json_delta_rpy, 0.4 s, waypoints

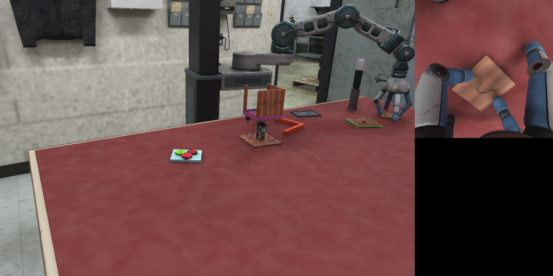R 625 -359 780, 0 0 -100, 81 -59 0, 56, tips 0 -38 156, 100 0 155, 0 37 156, -98 0 156. Base. Camera -604 -1432 1169, 29 89 -36, 95 -31 2

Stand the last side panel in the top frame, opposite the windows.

{"arm": {"position": {"x": 27.2, "y": 54.2, "z": 0.0}, "rotation": {"roll": 0.0, "pitch": 0.1, "yaw": 9.8}, "grip": 0.26, "thumb": {"thumb_x": 0.0, "thumb_y": 2.0, "thumb_z": -0.2}, "index": {"index_x": -2.0, "index_y": 0.0, "index_z": 0.9}, "middle": {"middle_x": 0.0, "middle_y": -4.8, "middle_z": -1.2}, "ring": {"ring_x": -0.1, "ring_y": 0.0, "ring_z": -0.2}}, "base": {"forward": 0.1, "left": 0.0, "turn_left": 0.0}}
